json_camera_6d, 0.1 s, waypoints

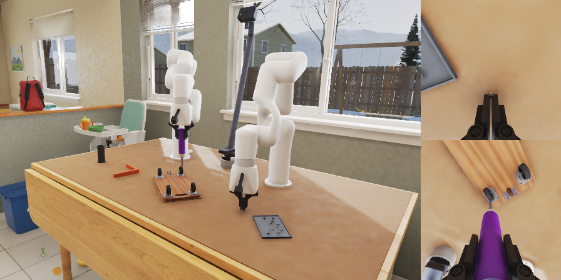R -139 -29 1439, -1 97 23, -97 -7 24, 31. L 124 235 1111, -1 98 21, -95 -8 31, 2. Camera 500, 2 -98 -21
{"right": {"position": [-0.139, -0.029, 1.439], "rotation": [-0.251, 0.216, -0.944, -0.968, -0.067, 0.242], "gripper": 0.031}, "left": {"position": [0.124, 0.235, 1.111], "rotation": [-0.314, 0.196, -0.929, -0.949, -0.076, 0.305], "gripper": 0.002}}

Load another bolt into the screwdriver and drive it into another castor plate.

{"right": {"position": [-0.143, -0.030, 1.443], "rotation": [-0.239, 0.214, -0.947, -0.971, -0.068, 0.230], "gripper": 0.000}, "left": {"position": [0.123, 0.230, 1.110], "rotation": [-0.314, 0.195, -0.929, -0.949, -0.076, 0.305], "gripper": 0.000}}
